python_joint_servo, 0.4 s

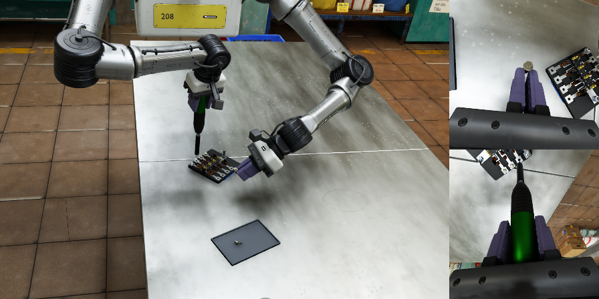R joints 80 14 -98 122 92 -87 89, 280 6 211, -25 -10 -96, 34 -94 0, 31. L joints 34 46 -65 105 -92 41 -51, 431 109 77, 7 -78 -63, -100 -10 0, 4. Torso joints 377. Base. Camera 1389 -206 867, -79 21 -58, 20 98 9
right.servo_j([1.391, 0.240, -1.712, 2.135, 1.599, -1.516, 1.551])
right.gripper.move(0.031)
left.servo_j([0.601, 0.808, -1.138, 1.834, -1.602, 0.721, -0.883])
left.gripper.move(0.004)
torso.move(0.377)
base.move(0.000, 0.000, 0.000)

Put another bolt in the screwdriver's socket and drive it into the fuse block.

right.servo_j([1.393, 0.239, -1.710, 2.133, 1.602, -1.518, 1.549])
right.gripper.move(0.000)
left.servo_j([0.290, 0.885, -1.016, 1.964, -1.335, 0.464, -1.238])
left.gripper.move(0.000)
